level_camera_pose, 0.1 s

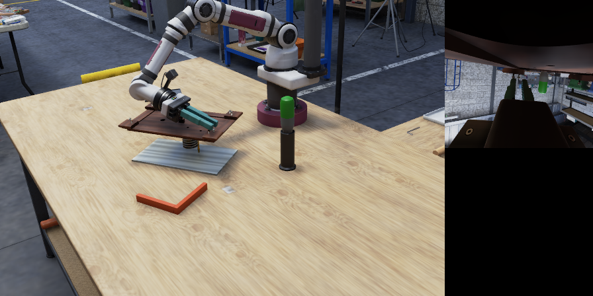R -61 520 1177, 81 29 -51, 53 1 85, 12. Camera 667, -3 45 89, 100 6 0
R485630544581529449553501585012

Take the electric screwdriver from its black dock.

R484627545581529450552502585012
